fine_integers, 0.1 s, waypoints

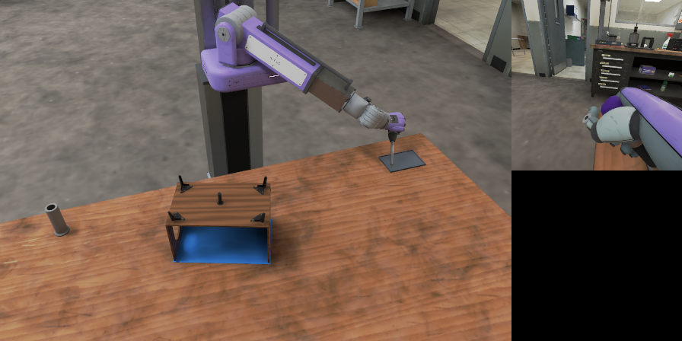R 356 536 67, -54 26 -80, 21 96 17, 0, tips 36 65 102, 19 32 74, 6 29 74, -8 26 69, -20 27 68. Base. Camera 1567 -364 1031, -74 20 -64, 29 96 -3
35613,53556,6708,-1975,-25176,-3005,0,3624,6536,10154,1915,3162,7350,578,2884,7394,-836,2581,6902,-2015,2730,6825,0,0,0

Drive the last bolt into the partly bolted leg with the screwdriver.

35721,53397,8253,-1964,-24806,-3064,0,3409,6763,10047,2034,3052,6744,478,2884,7294,-919,2882,5303,-1699,2832,5322,2,34,1
